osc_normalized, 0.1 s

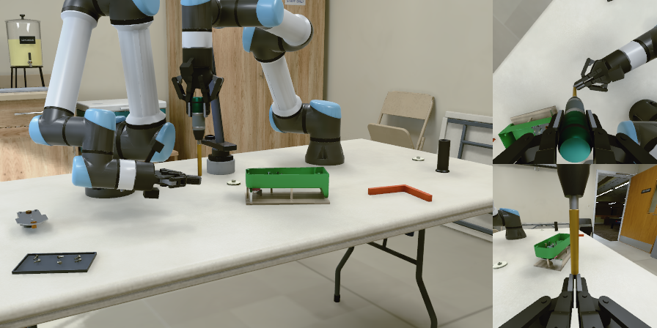R 413 -310 100, 23 96 -15, 97 -23 0, 2. L 417 -287 289, 2 -2 -100, -71 -71 0, 33. Camera 1699 -909 452, -84 50 -21, 51 86 0

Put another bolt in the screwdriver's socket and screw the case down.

[0.000, 0.000, 0.000, 0.000, 0.000, 0.000, 1.00, -0.001, 0.001, 0.008, 0.000, 0.000, 0.000, 0.46]
